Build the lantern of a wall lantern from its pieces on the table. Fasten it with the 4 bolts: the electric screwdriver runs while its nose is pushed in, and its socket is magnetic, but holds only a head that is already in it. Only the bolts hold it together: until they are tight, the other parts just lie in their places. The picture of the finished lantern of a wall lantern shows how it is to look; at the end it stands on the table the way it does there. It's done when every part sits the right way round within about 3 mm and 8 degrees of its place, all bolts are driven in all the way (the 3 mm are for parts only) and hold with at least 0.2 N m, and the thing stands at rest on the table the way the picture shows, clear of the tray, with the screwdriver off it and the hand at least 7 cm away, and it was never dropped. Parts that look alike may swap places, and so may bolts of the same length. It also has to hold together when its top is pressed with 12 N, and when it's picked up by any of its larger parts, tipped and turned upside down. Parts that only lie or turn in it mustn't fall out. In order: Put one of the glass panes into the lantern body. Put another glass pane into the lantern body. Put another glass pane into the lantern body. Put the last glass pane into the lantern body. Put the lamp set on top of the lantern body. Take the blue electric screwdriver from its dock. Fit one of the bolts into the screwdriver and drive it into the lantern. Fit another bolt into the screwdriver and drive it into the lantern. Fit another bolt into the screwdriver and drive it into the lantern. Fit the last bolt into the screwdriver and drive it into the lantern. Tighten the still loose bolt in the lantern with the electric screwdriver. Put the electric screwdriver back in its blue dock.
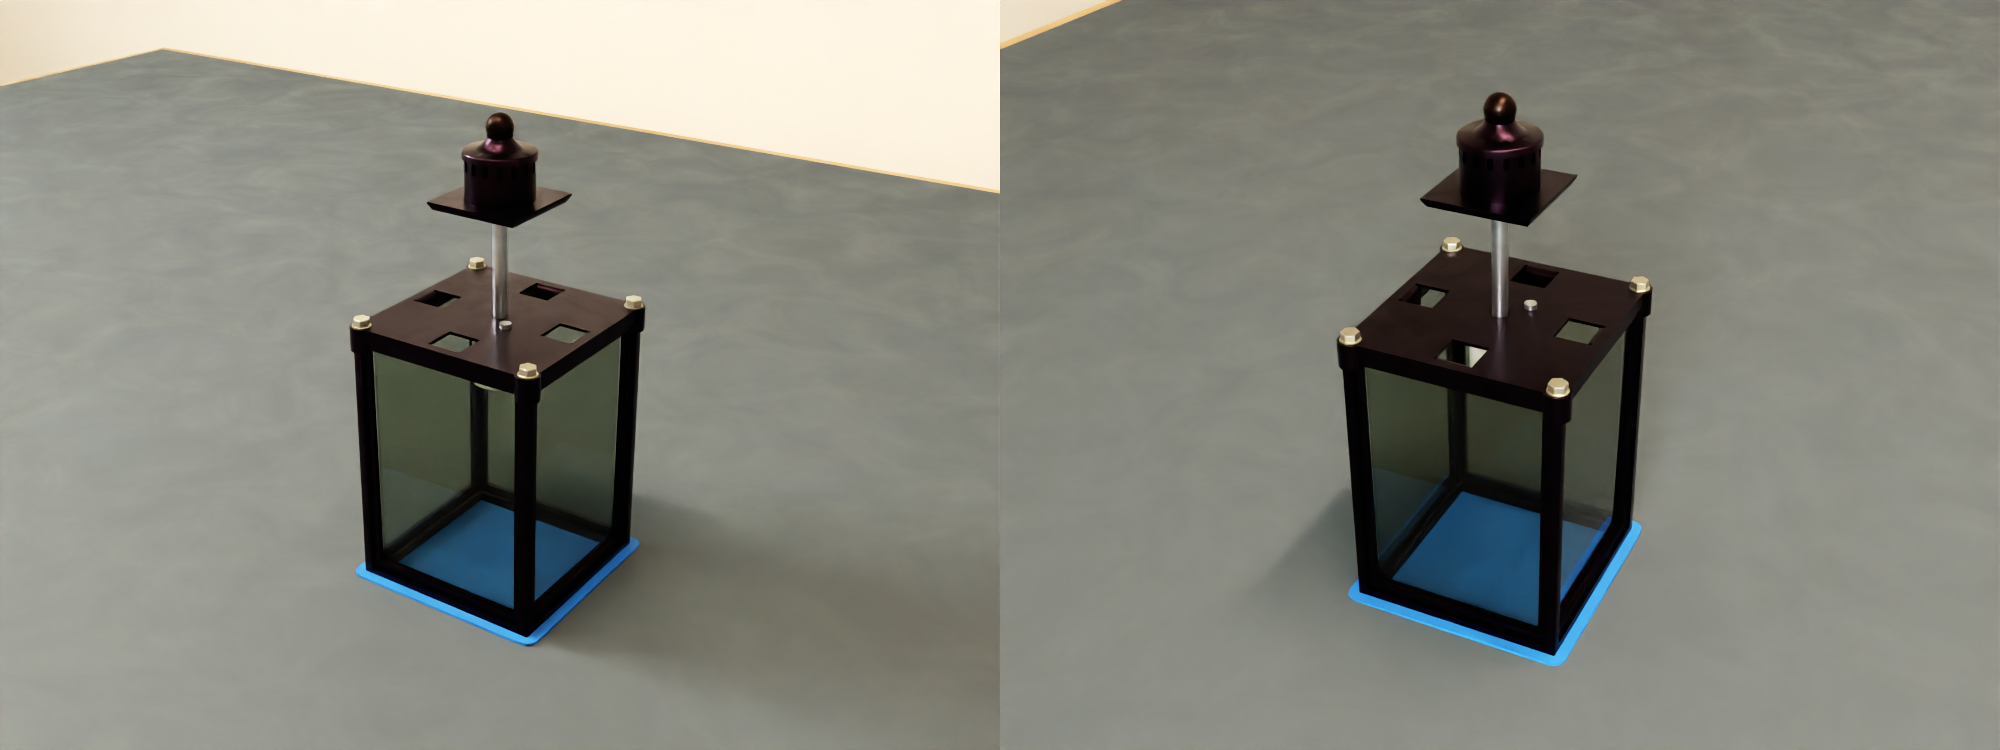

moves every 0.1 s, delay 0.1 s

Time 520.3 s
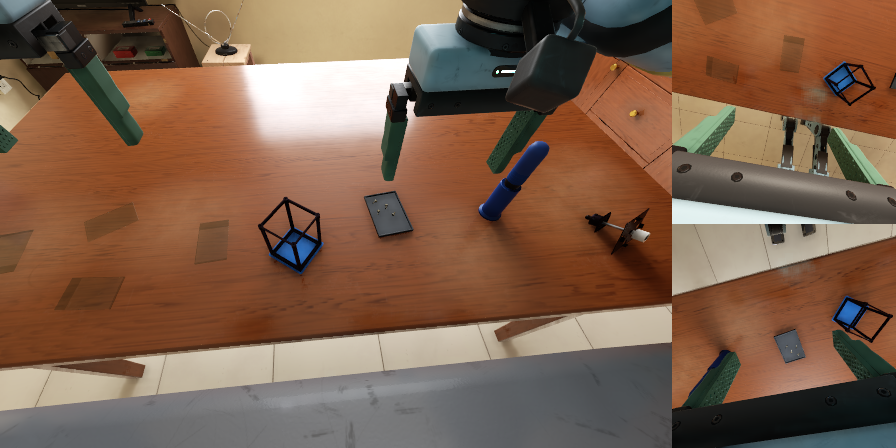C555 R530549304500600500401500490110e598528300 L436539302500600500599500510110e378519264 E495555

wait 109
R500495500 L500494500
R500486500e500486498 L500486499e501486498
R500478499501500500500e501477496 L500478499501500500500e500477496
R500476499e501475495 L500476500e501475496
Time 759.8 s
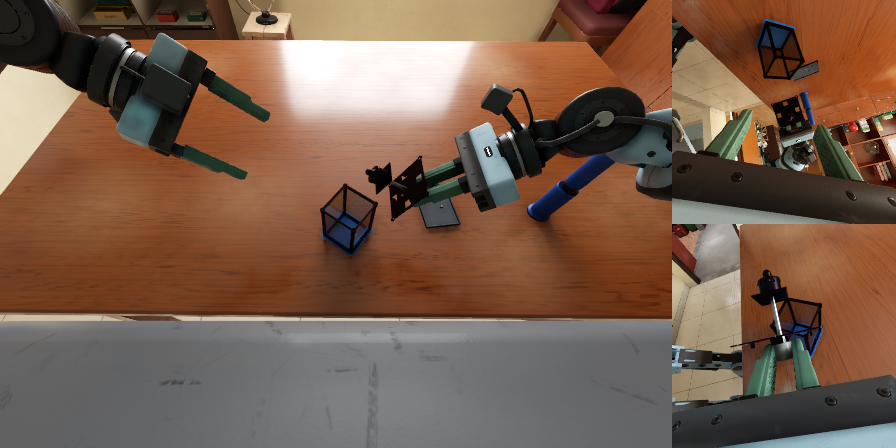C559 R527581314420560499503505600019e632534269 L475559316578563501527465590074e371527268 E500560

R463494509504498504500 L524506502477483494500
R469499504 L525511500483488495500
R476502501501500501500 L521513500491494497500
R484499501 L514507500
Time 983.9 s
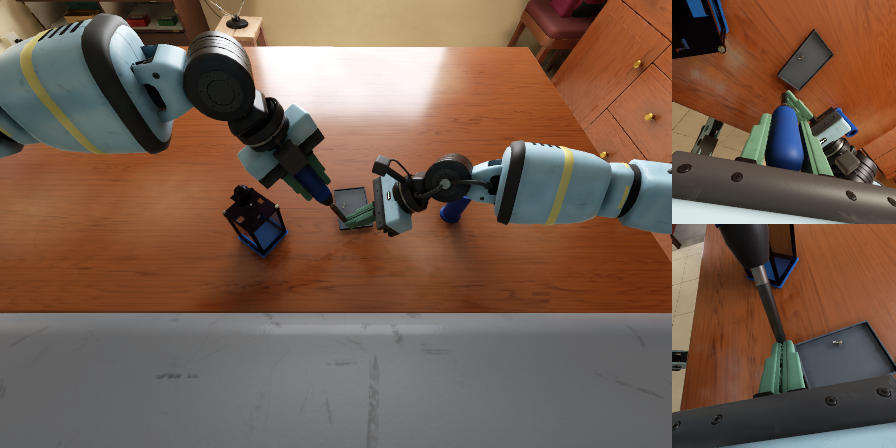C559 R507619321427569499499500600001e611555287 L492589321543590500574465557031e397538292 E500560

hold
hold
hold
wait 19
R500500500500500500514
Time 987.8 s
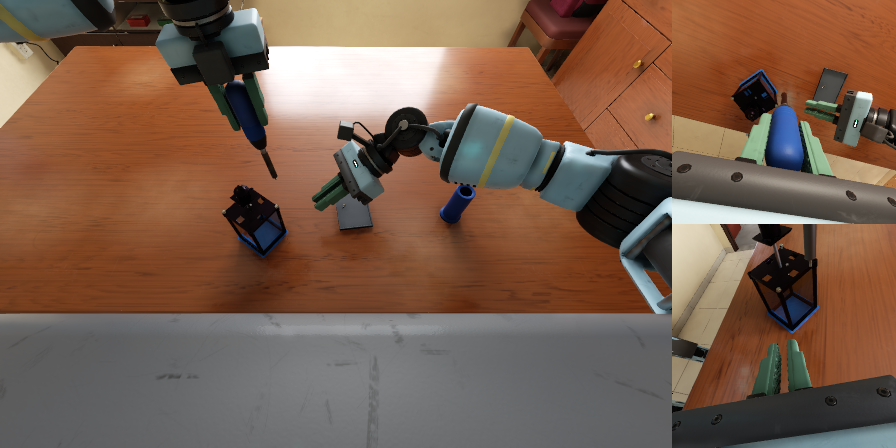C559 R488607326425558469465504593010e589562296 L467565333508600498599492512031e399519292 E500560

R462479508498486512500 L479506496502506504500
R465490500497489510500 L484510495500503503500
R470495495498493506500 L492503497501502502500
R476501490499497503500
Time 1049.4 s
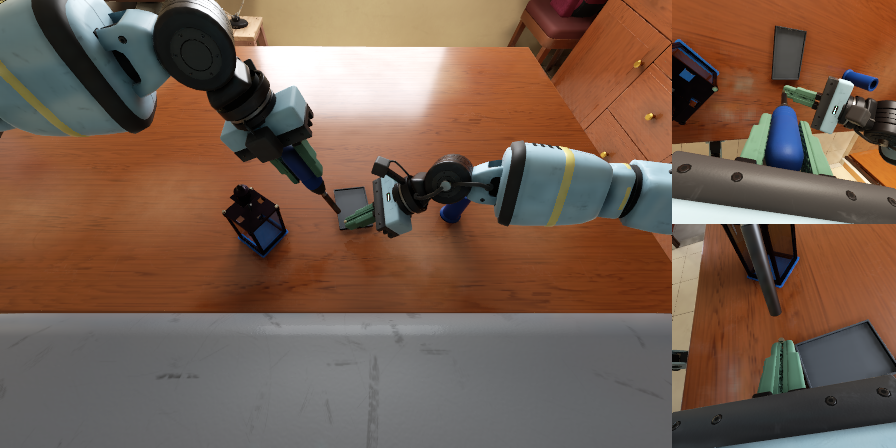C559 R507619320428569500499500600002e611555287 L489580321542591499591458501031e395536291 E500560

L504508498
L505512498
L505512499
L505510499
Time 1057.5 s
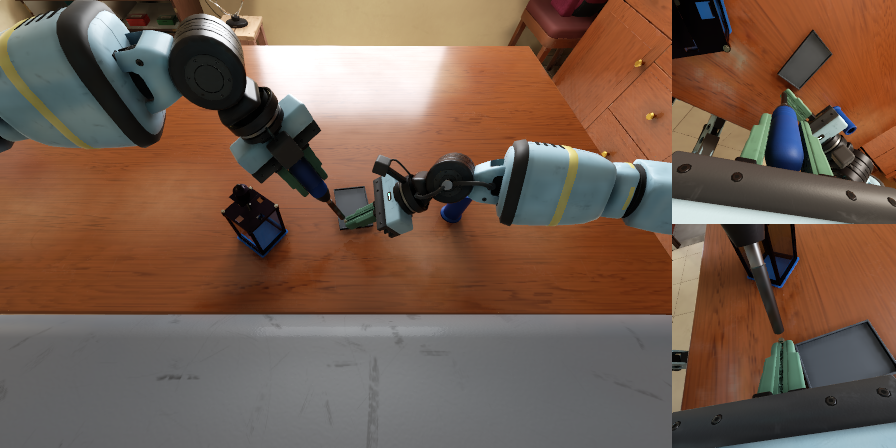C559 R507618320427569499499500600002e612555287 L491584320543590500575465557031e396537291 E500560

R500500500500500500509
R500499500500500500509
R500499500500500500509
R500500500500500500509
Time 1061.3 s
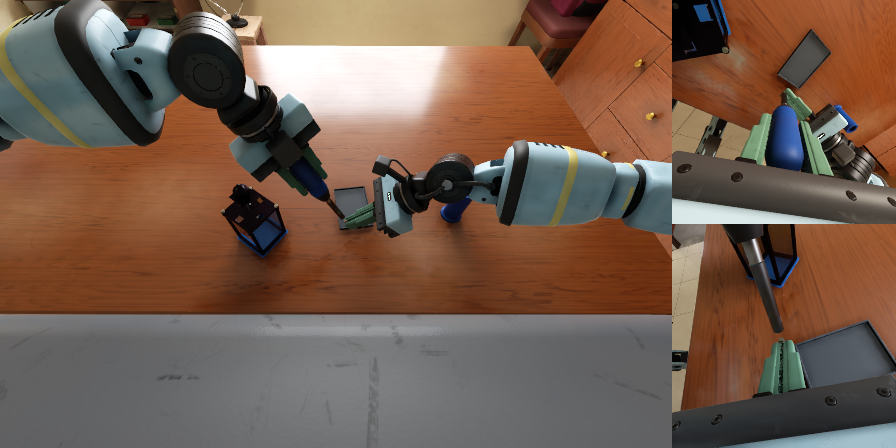C559 R507618320427569499499500600002e612555287 L491584320543591500577464553031e396537291 E500560

L497492502509521500500e499495499
L497492502511524500500
L498493501511524500500
L498495500509520501500
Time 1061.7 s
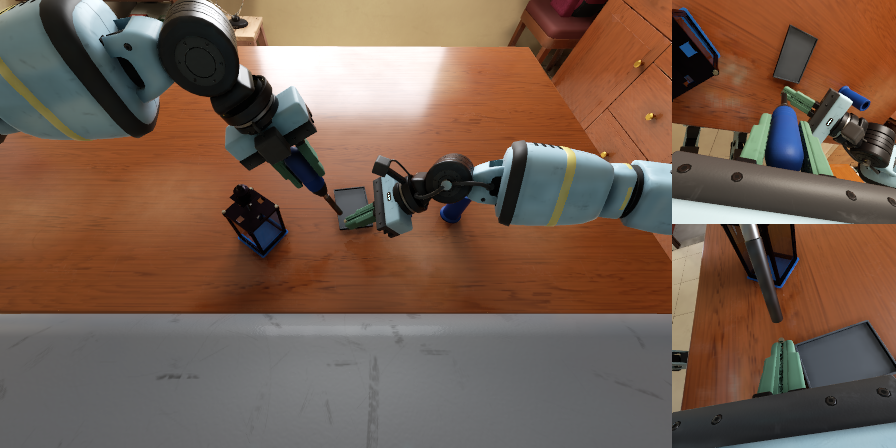C559 R507618320427569499499500600002e612555287 L490581321542591500589459521031e395536291 E500560

L498495501506514500500
L499497501503508500500
hold
hold
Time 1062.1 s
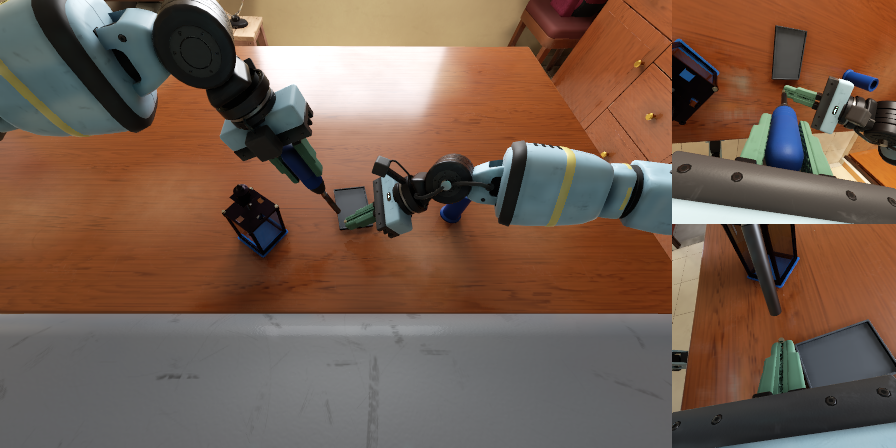C559 R507618320427569499499500600002e612555287 L489580321542591499591458502031e395536291 E500560

L500499500
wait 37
L501501500
L502505499
L504509499
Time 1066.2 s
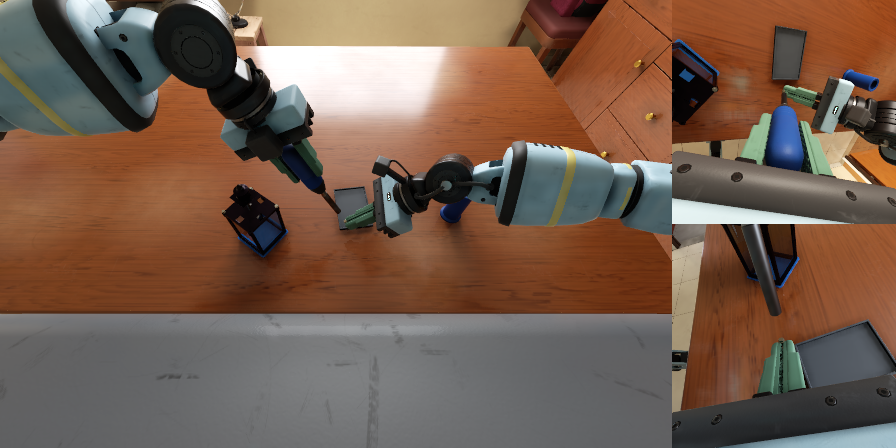C559 R507618320427569499499500600002e612555287 L489580321542591499591458501031e396536291 E500560

L506511499
L506511499
L505508499
L503505499
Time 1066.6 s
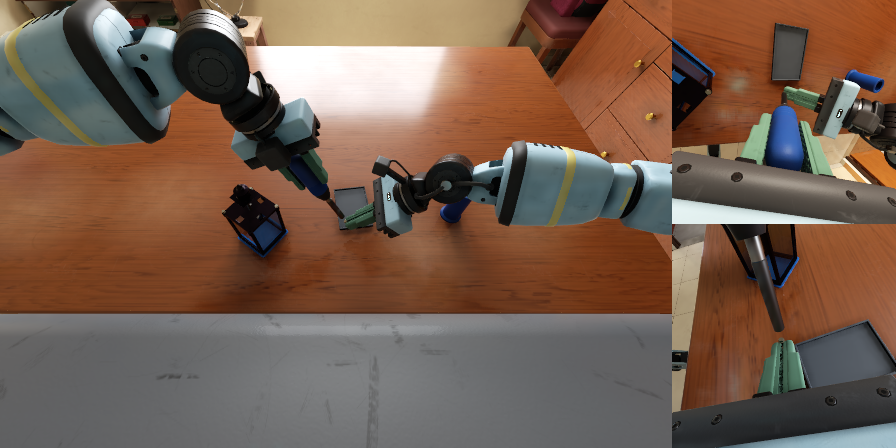C559 R507618320427569499499500600002e612555287 L491584321541591499591459501031e397539292 E500560

L501503499
L500502500
L501502500
L501502500
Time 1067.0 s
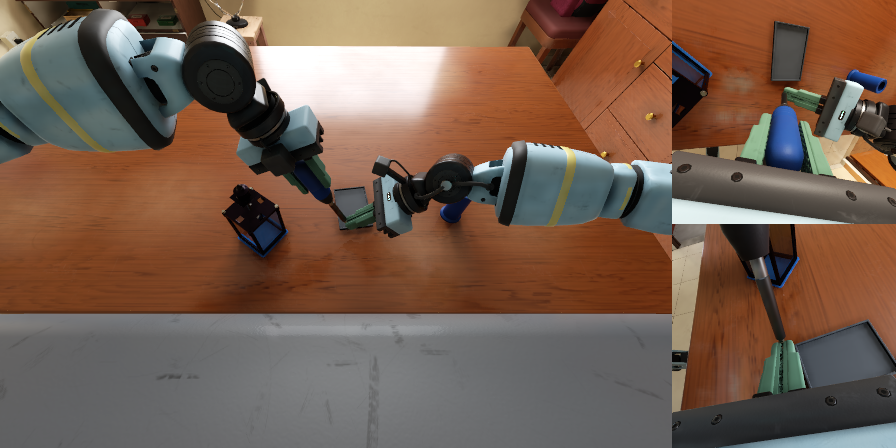C559 R507618320427569499499500600002e612555287 L492587320542591499591458501031e398540293 E500560

L501502500
L501501500
L501501500
L501501500
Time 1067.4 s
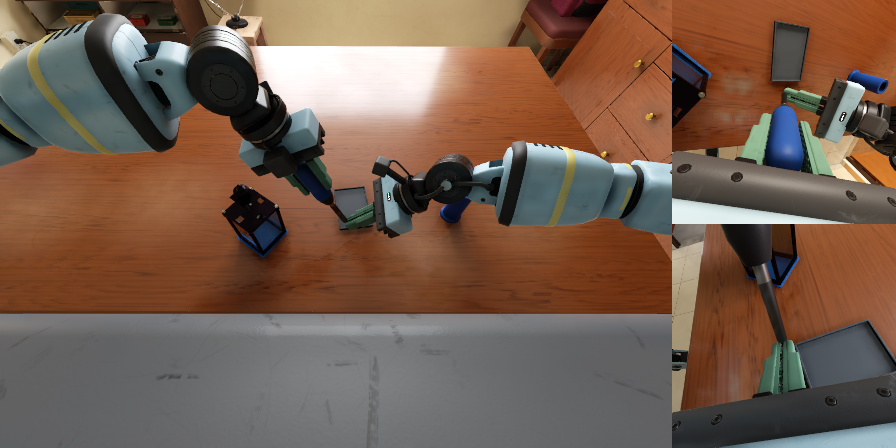C559 R507618320428569499499500600002e612555287 L493588320542591499591458501031e398540293 E500560

hold
hold
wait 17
L500501499497491499500e499497500
L500501499492481499500
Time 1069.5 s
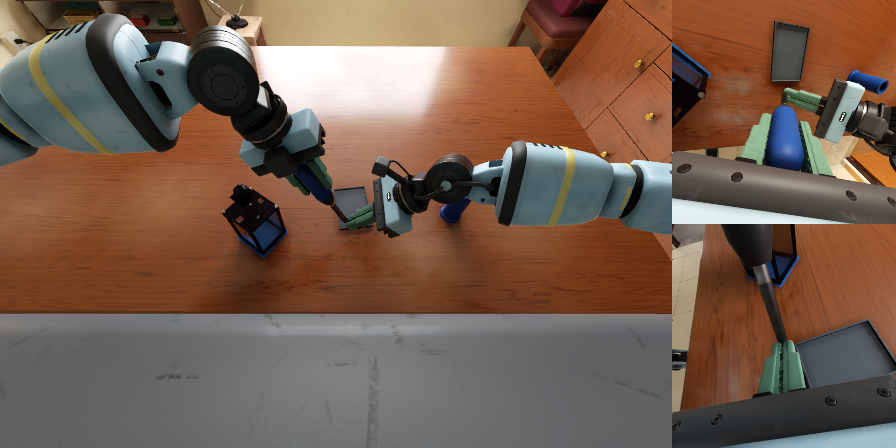C559 R507618320428569499499500600002e612555287 L493588320541591499591459501031e398540293 E500560

L500500499489476499500
L501500499489475500500
L501501499489475500500
L500501499489475499500
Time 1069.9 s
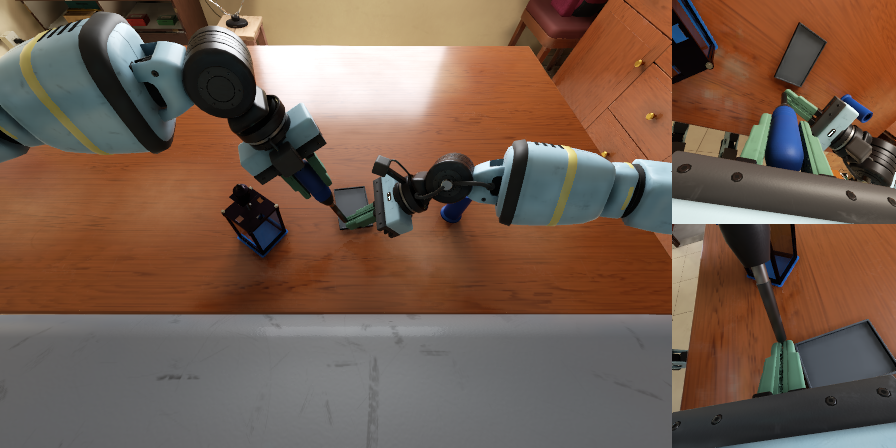C559 R507618320428569499499500600002e612555287 L493588320542591500583462540031e397539292 E500560

L500500500493484499500
L500500500498496500500
L501500500501502500500
hold
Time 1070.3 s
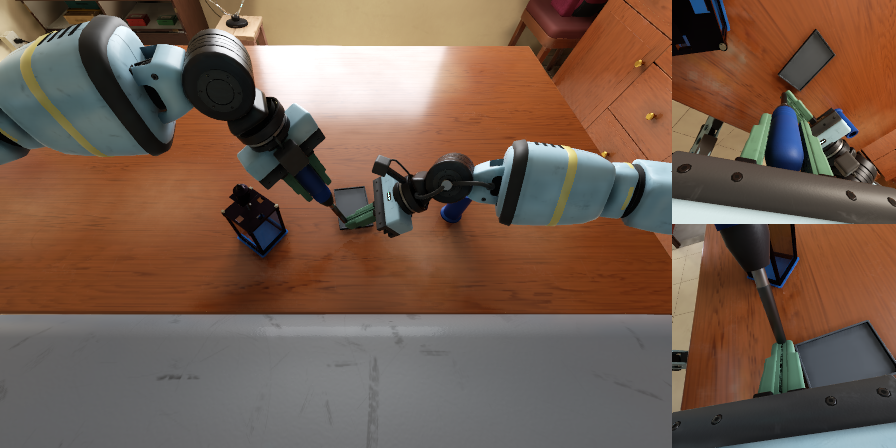C559 R507618320427569499499500600001e612555287 L493588320542591500574465557031e397540292 E500560

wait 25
L500499500
L499499500
L499498500
L498497501
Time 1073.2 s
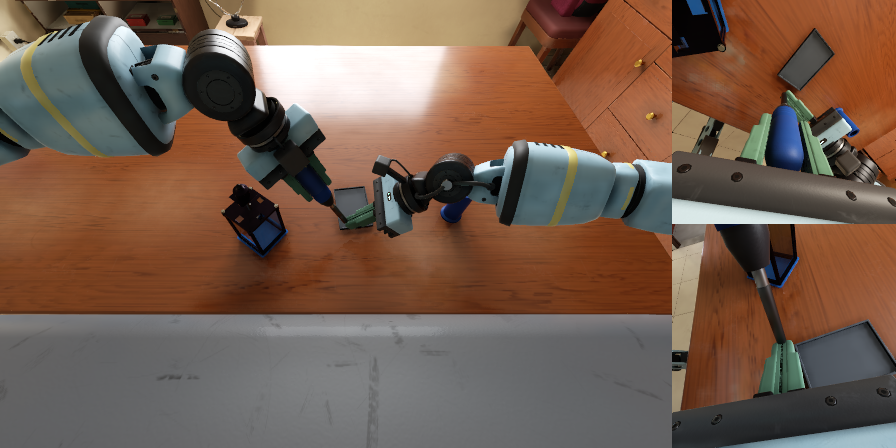C559 R507618320427569499499500600001e612555287 L493588320543590500575465556031e397540292 E500560

L498496501e499494499
L498495501
L498494501
L498495500
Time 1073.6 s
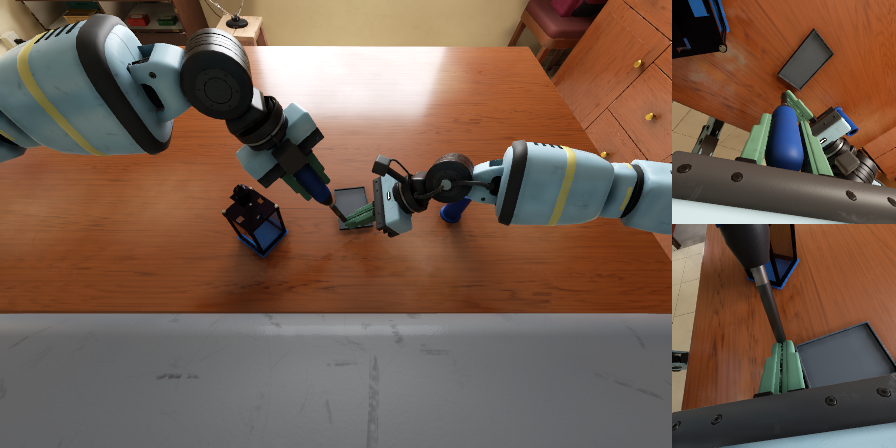C559 R507618320427569499499500600001e612555287 L492587320543590500575465556031e397539292 E500560

L498494500
R500499500 L498495500
R500499500500500500509 L498497500
R500500500500500500509
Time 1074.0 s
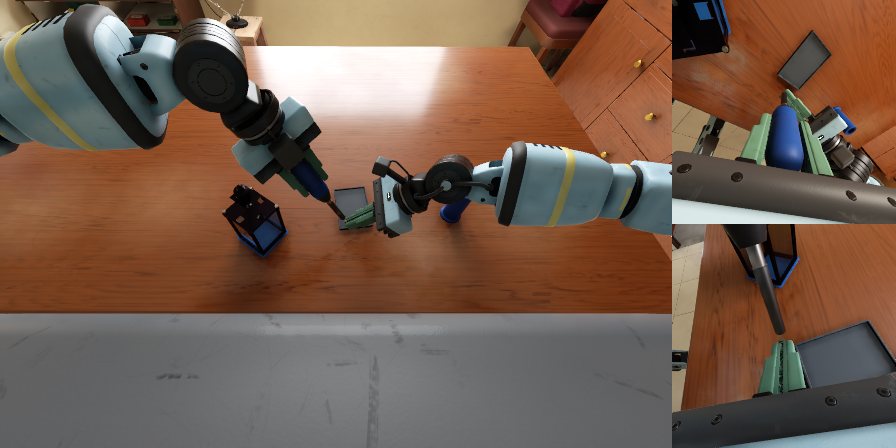C559 R507618320427569499499500600002e612555287 L491585320543590500575465556031e396538292 E500560

R500500500500500500509
R500500500500500500509
R500500500500500500509
R500500500500500500509
R500500500500500500509
R500500500500500500509
hold
R500500500500500500509
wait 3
R500500500500500500490
hold
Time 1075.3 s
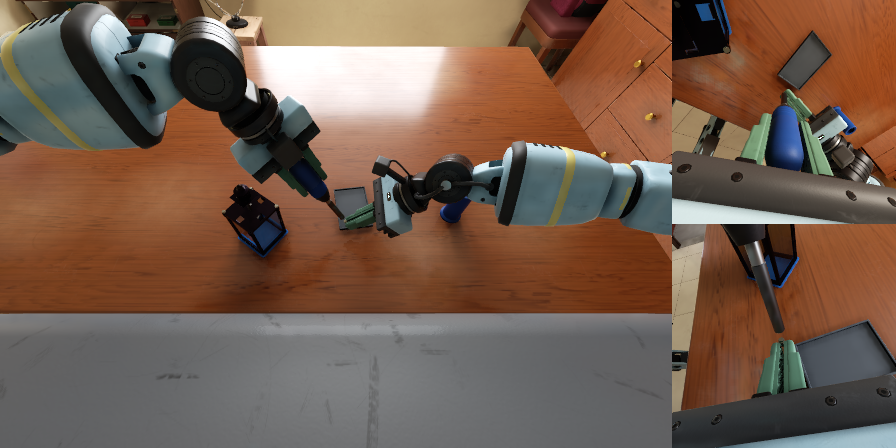C559 R507618320427569499499500600003e612555287 L491585320543590500575465556031e396538292 E500560

hold
hold
hold
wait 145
L501501499
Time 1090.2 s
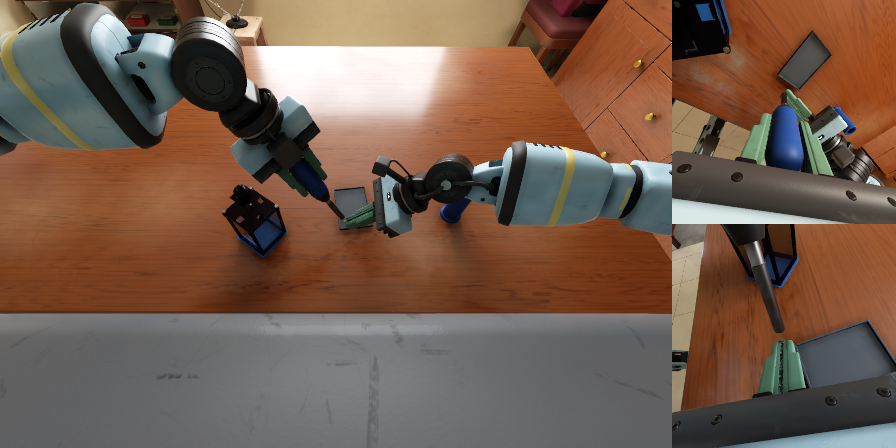C559 R507618320427569499499500600002e612555287 L491585320543590500575465556031e396538292 E500560

L502502499
L503503499
L502503500
L502503500
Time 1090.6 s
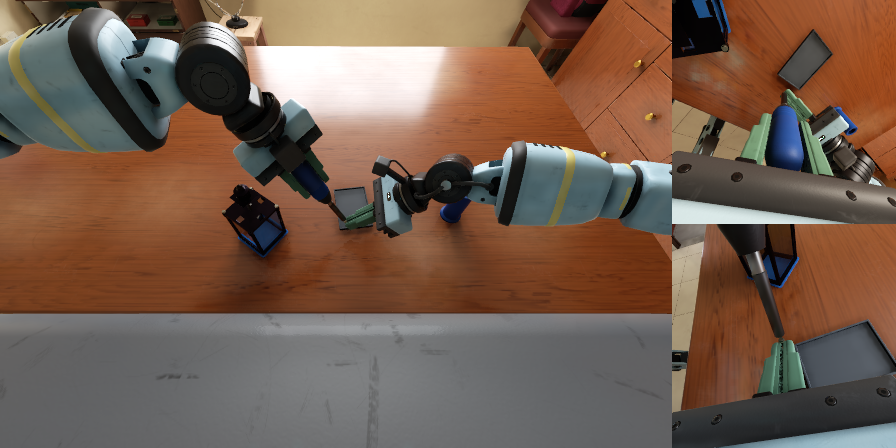C559 R507618320427569499499500600002e612555287 L492587320543590500575465556031e396538292 E500560

L501502500
L501501500
L501501500
L501501500
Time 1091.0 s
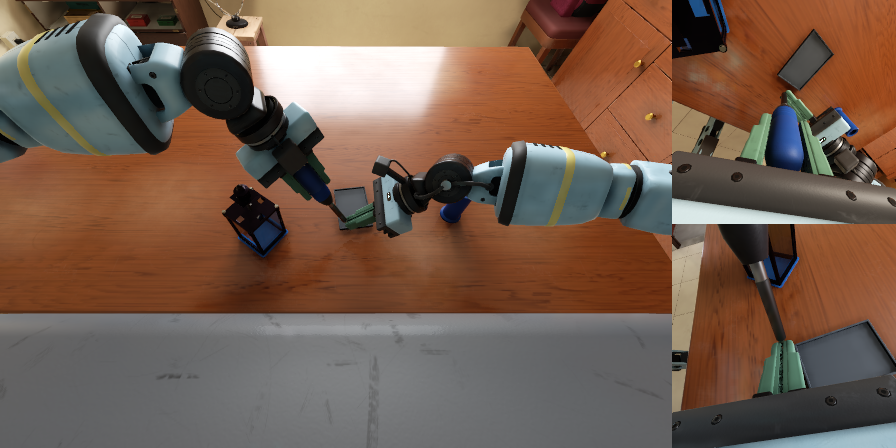C559 R507618320427569499499500600002e612555287 L492588320543590500575465556031e397539292 E500560

L501501500
L501501500
hold
L501501500
hold
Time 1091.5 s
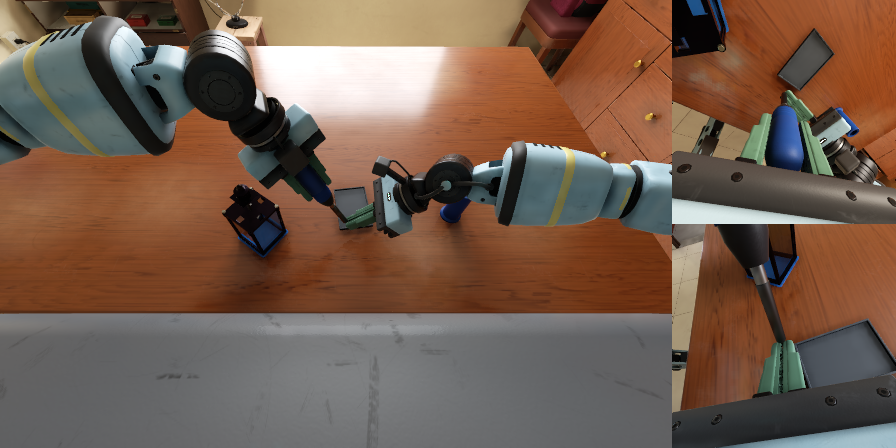C559 R507619320428569499499500600002e612555287 L493588320542591500575465556031e397539292 E500560

L500501499
hold
hold
hold
hold
hold
hold
hold
hold
hold
L501501500
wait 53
L501501500502504500500
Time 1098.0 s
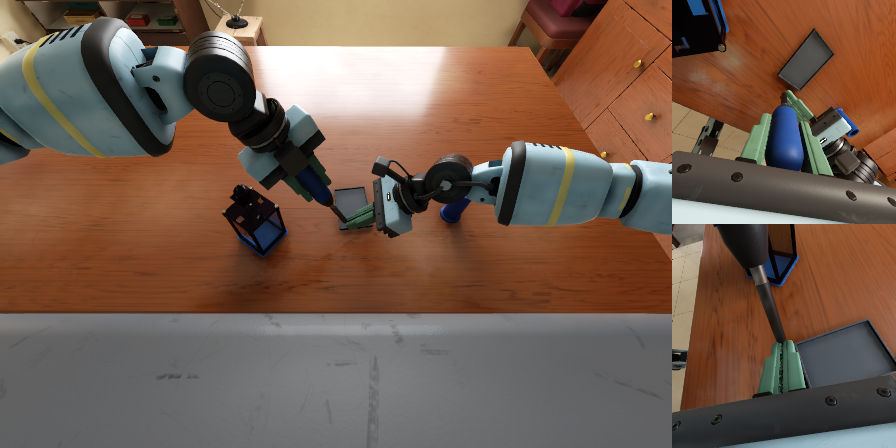C559 R507619320428569499499500600002e611555287 L493588320543591500575465556031e397540292 E500560

L501500500504508500500
L501500500504510500500
L501500500505511500500
L501501500505511500500
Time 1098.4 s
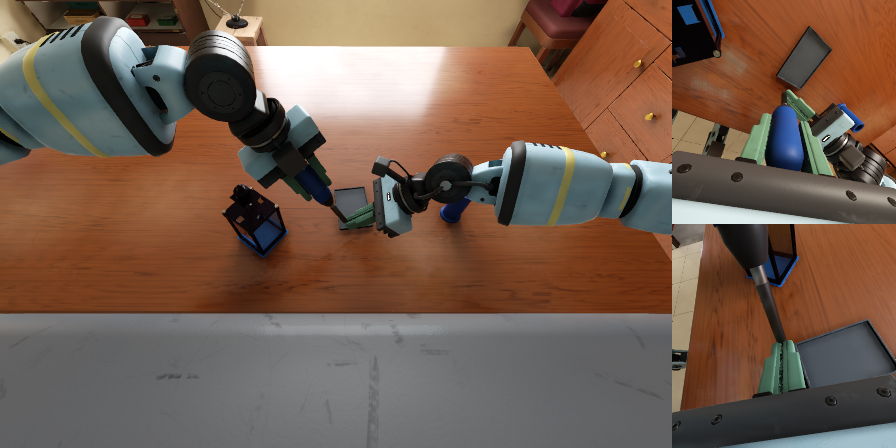C559 R507619320428569499499500600002e611555287 L493588320542591500580463547031e397540292 E500560

L501500500505511500500
L501500501504511500500
L501499500504510499500
L500500500
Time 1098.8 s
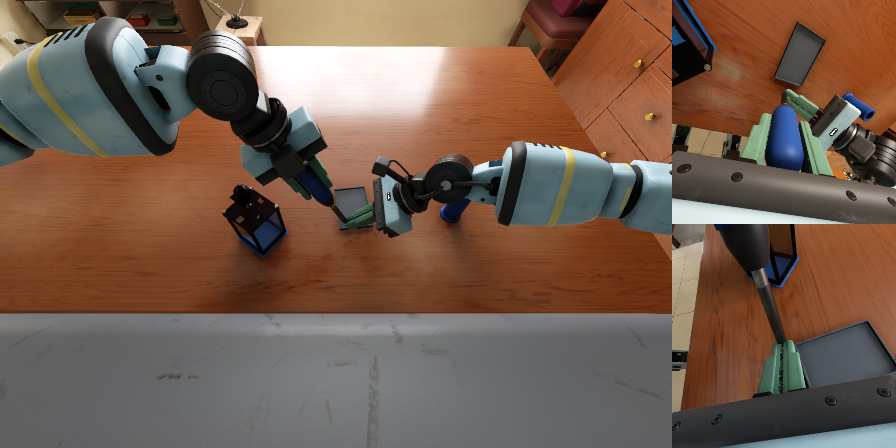C559 R507618320428569499499500600002e612555287 L493589320542591500586460531031e398540293 E500560

L500500500500500499500
hold
hold
hold
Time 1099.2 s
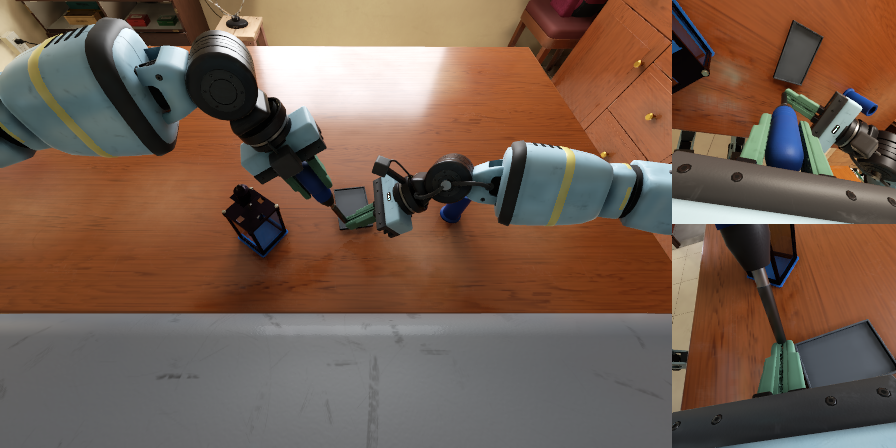C559 R507618320428569499499500600002e612555287 L493589320542591499587459527031e398541292 E500560

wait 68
R499500500500500500514
R499500500500500500508
R500500500
hold
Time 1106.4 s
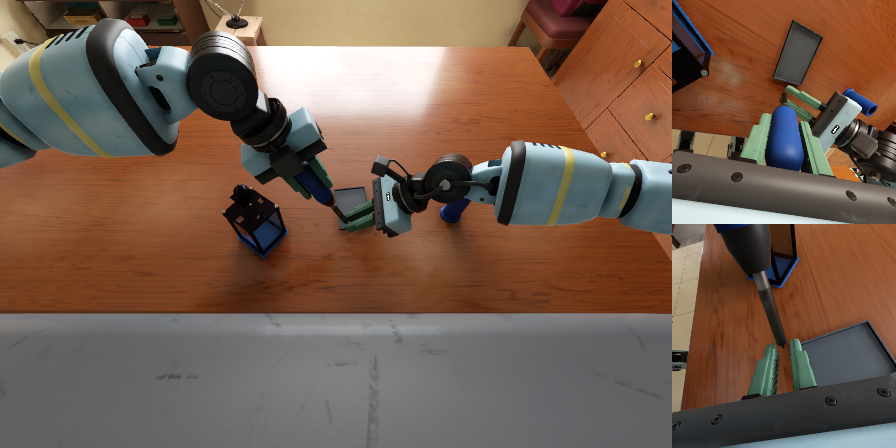C559 R507618320428569499499500600016e611555287 L493589320542591500587459527031e398541292 E500560

L498496500
L495489500
L491482499502505502500e495487498
L485477498505514504500
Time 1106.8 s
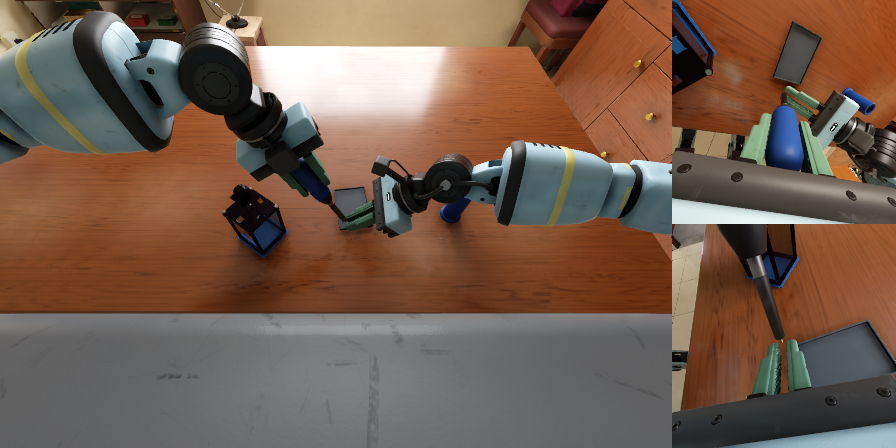C559 R507618320428569499499500600009e611555287 L492586320542591499587459527031e397540292 E500560

R497498500500498501500 L481475498507522506500
R491495503499495501500 L480476497507527507500
R483491506498491502500 L481478496507530507500
R473485509497485504500 L482478496507531507500e500484499
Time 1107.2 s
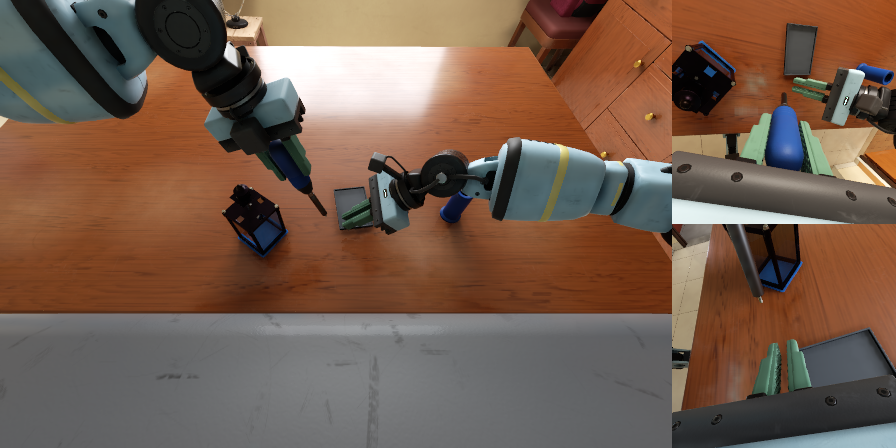C559 R504617321427568495494501600009e610556288 L484576319533594496594467491031e395533291 E500560

R465480511497482506500 L482478496506531507500
R461474513496480509500 L482479494505531506500
R460474512496480511500 L484484492505531506500
R460474512496481512500 L486488490506530506500
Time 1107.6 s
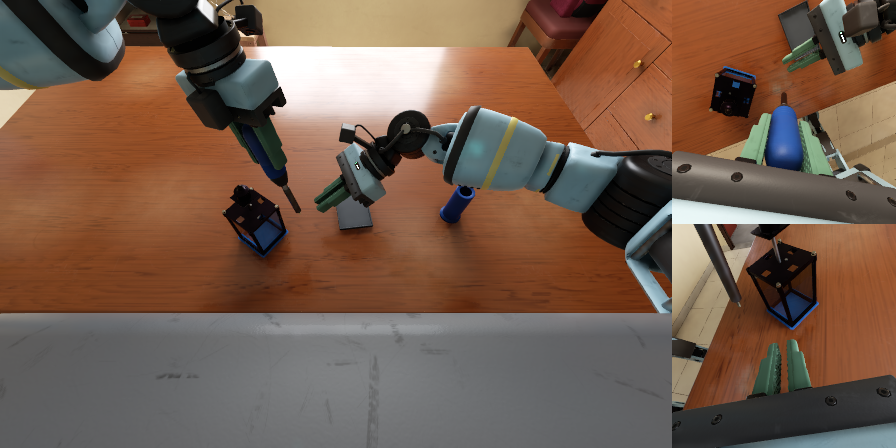C559 R489608326425559471467504594009e594561295 L476567316521597491582478447031e395528291 E500560

R461477510497483512500 L488493488506530506500e500491499
R462482507498486511500e438500509 L489497485506530507500
R465489502498489509500 L487501485506530507500
R471495495499494506500 L482504488506529506500
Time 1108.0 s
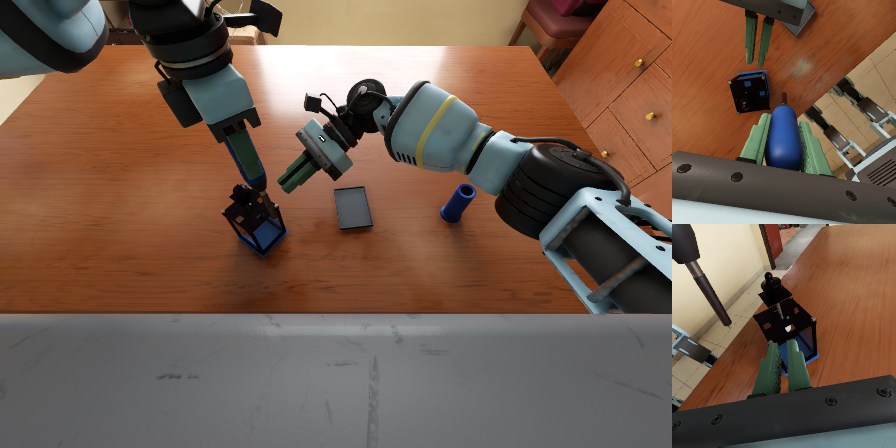C559 R474599329425546452446502584009e567563300 L471564311509599493556489418031e395524290 E500560

R477506489 L478509491504525505500
R483506489500500501500 L481507496503518504500
R489504492 L487504498502510503500
R495502496 L494502500501504501500
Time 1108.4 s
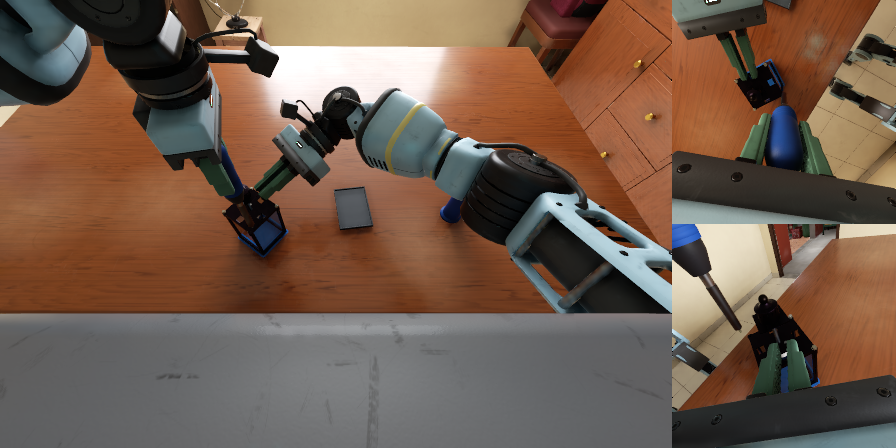C559 R463600325426541446441499581009e556564299 L462568308499600499521500402031e390525287 E500560

L498500500
L500499500500500500500
hold
hold
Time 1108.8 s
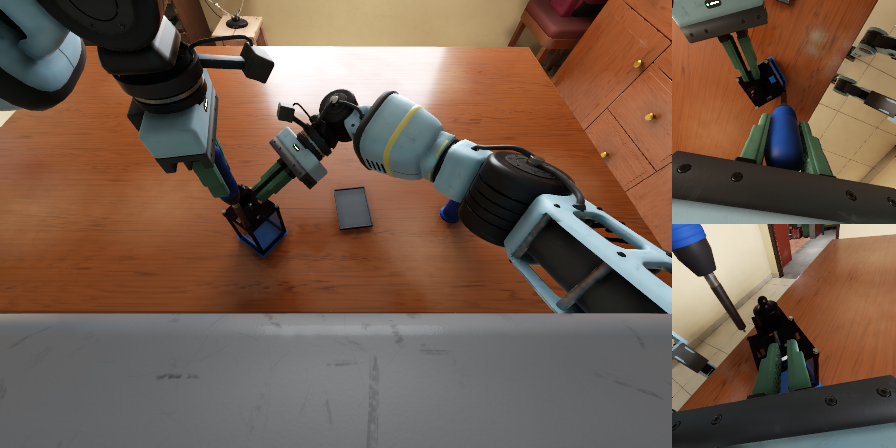C559 R462600325426541447441499581009e556565299 L461568307499600500519500402031e389526286 E500560

hold
hold
hold
hold
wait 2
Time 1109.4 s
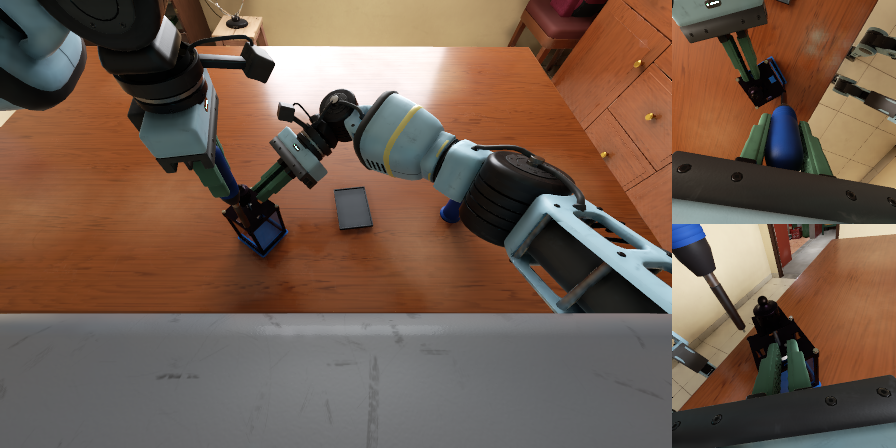C559 R462600325426541447441499581009e556565299 L461568307498600500519500402031e389526286 E500560

hold
hold
hold
hold
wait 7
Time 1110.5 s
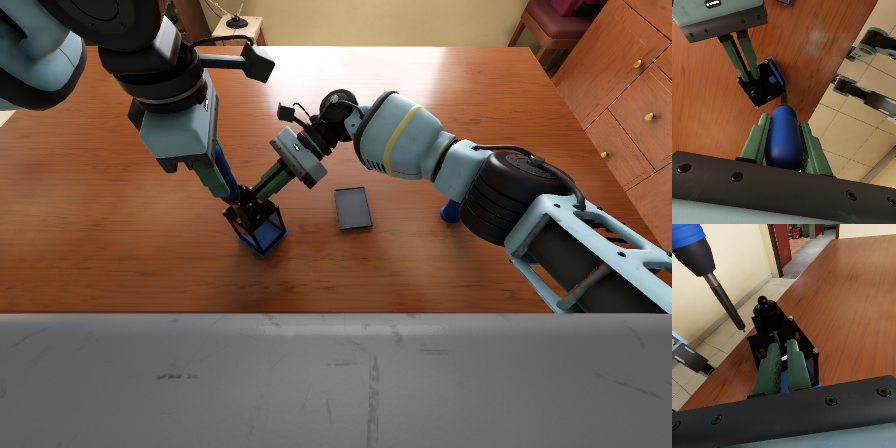C559 R462600325426541447441499581009e556565299 L461568307498600500519500402031e389526286 E500560

hold
hold
hold
hold
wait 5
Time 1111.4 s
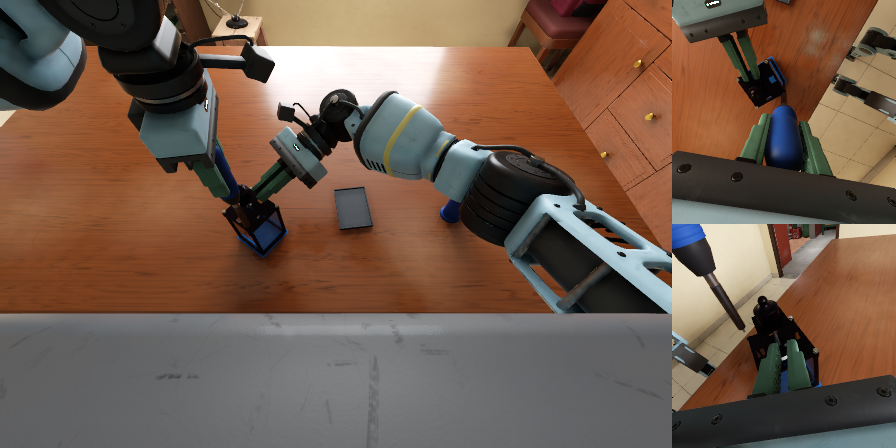C559 R462600325426541447441499581009e556565299 L461568307498600500519500402031e389526286 E500560

hold
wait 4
L500500500
L499502499
L499504499
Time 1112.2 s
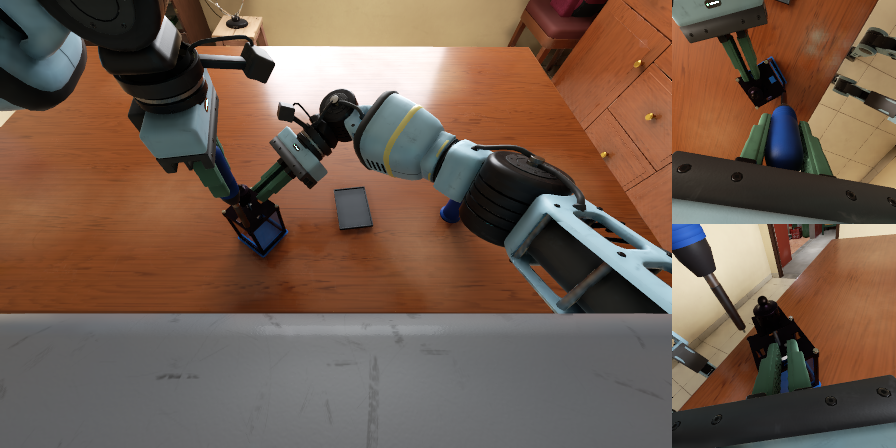C559 R462600325426541447441499581009e556565299 L461568307498600500519500402031e389526286 E500560

L500504500
L500504500
L500503500
L500503499
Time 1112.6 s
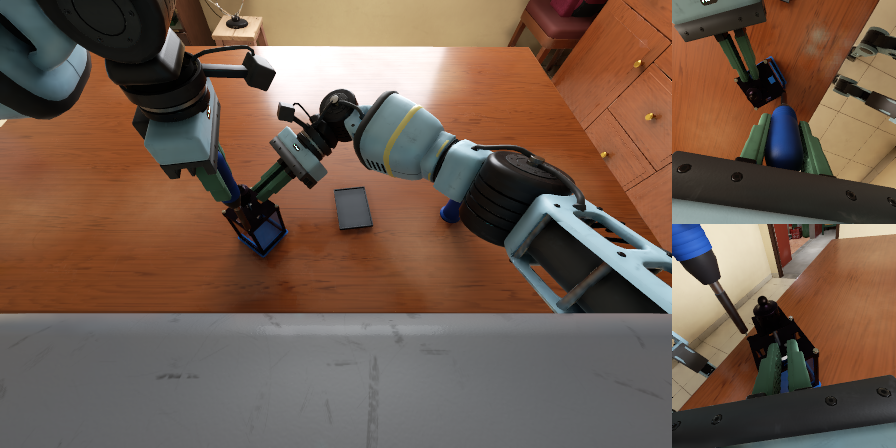C559 R462600325426541447441499581009e556565299 L461571307499600500519500402031e389527286 E500560

L500502499
L500501500
L500501500
L500501500
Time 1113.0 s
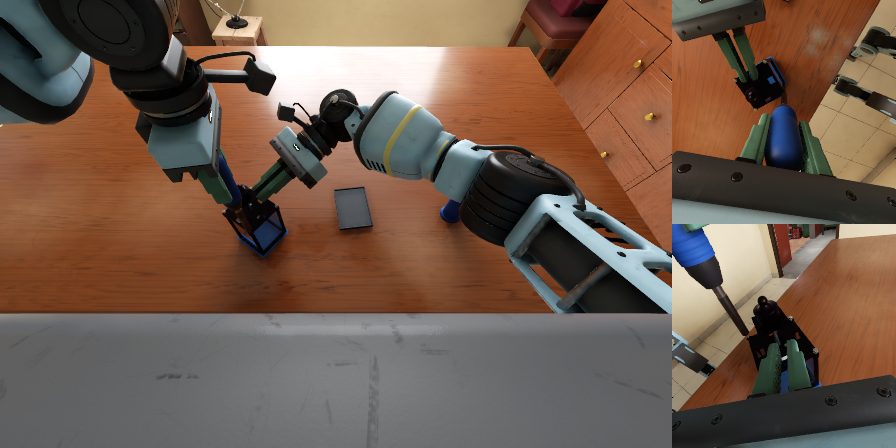C559 R462600325426541447441499581009e556565299 L461572307499600500519500402031e389527286 E500560

L500501500
L500501501
L500501500
L500501500
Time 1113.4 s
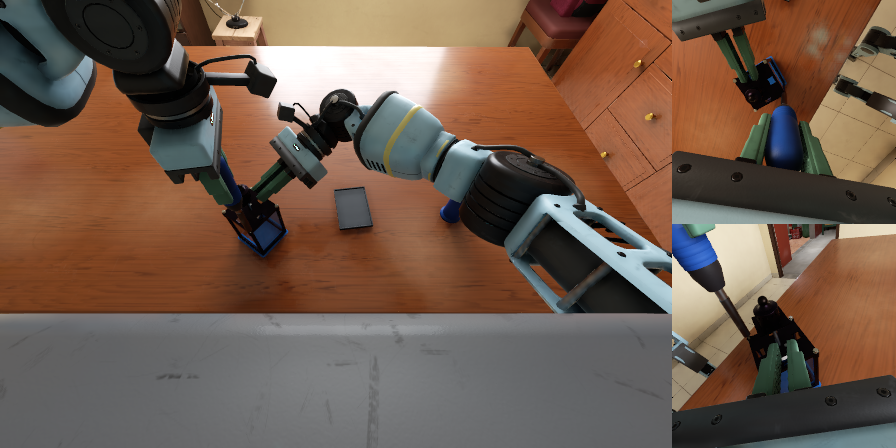C559 R462600325426541447441499581009e556565299 L461572307498600500519500402031e389528286 E500560

L500502500
hold
L500501500
L501501500
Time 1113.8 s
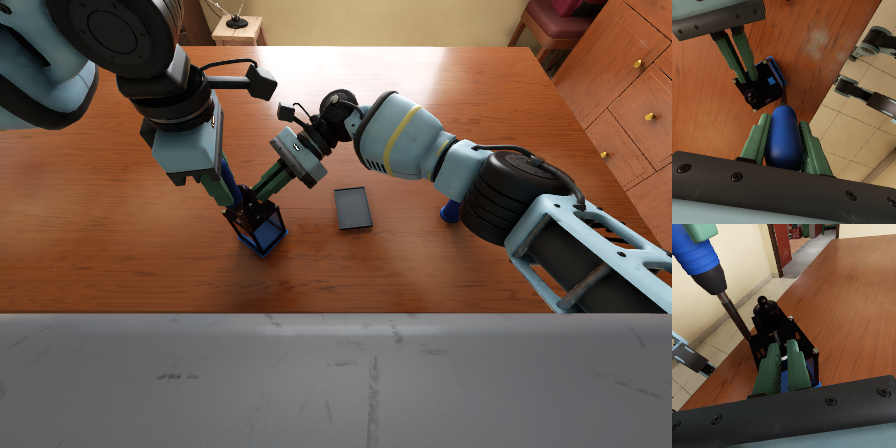C559 R462600325426541447441499581009e556565299 L461573307498600500519500402031e389528286 E500560

L501501500
L500499500
hold
hold
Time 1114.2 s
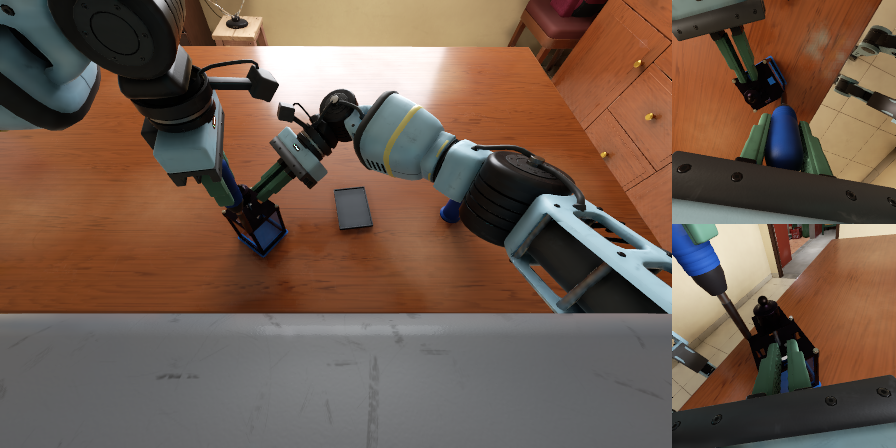C559 R462600325426541447441499581009e556565299 L461573307498600500519500402031e389528287 E500560

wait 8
L500500500
L500501499
L501503499
L501504500
L500505500
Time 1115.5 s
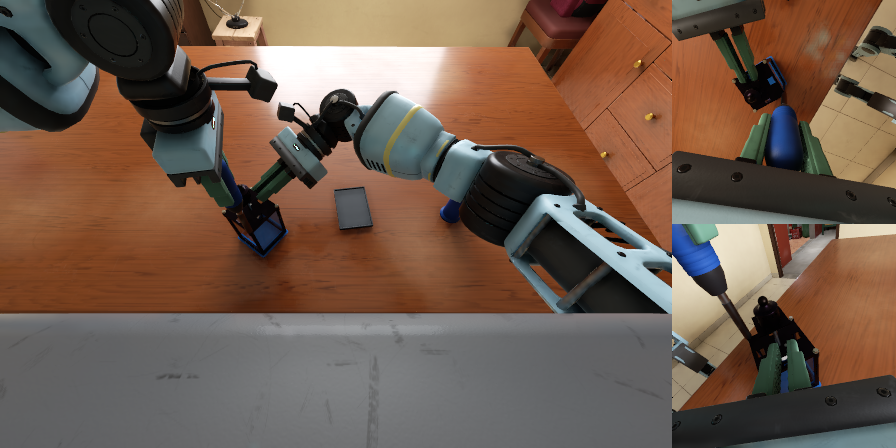C559 R462600325426541447441499581009e556565299 L461574307498600500519501402031e389529287 E500560

L500505500
hold
L500504500
L500505500
